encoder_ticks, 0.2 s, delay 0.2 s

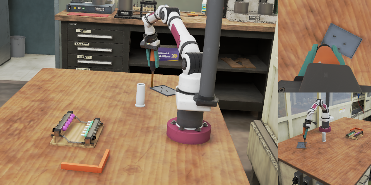R joints 70 57 52 -35 72 37, 153 -568 133, -14 -24 -96, -86 51 0, 32. Camera 150 1472 652, 3 -95 -31, -100 -5 5
2843,2699,2635,1654,2871,2467,32

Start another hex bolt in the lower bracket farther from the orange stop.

2917,2659,2681,1792,2837,2519,0
